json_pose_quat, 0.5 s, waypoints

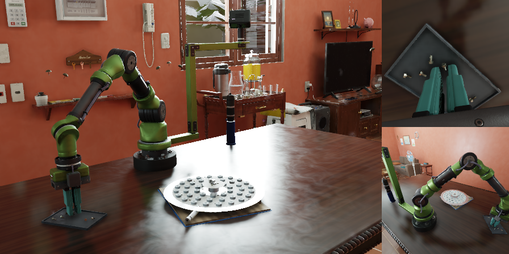R 244 -429 782, 4 -1 -100, 9 100 0, 11. Camera 1256 -786 1228, -77 60 -21, 62 79 -3
{"arm": {"position": [0.244, -0.429, 0.782], "rotation": [0.018, 0.044, 0.999, -0.002], "gripper": 0.011}}

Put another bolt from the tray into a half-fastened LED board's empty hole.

{"arm": {"position": [0.243, -0.429, 0.775], "rotation": [0.019, 0.039, 0.999, -0.006]}}
